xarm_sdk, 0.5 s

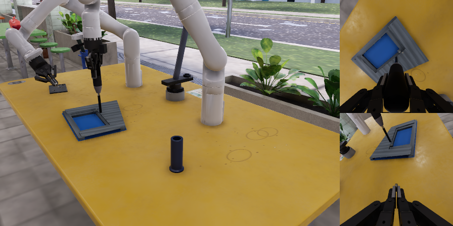R 517 -337 107, -31 67 -67, 93 7 -36, 2. L 420 -25 210, 0 0 -100, -74 -67 0, 37. Camera 914 1144 536, -56 -73 -39, -79 61 0
right.set_servo_cartesian([517.2, -337.3, 107.1, -151.9, -40.6, 75.4])
right.set_gripper_position(18)
left.set_servo_cartesian([419.7, -24.7, 209.9, -179.7, -0.1, -47.8])
left.set_gripper_position(367)

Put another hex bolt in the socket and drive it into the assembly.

right.set_gripper_position(0)
left.set_servo_cartesian([420.1, -24.1, 204.3, -179.3, -0.2, -47.8])
left.set_gripper_position(2)
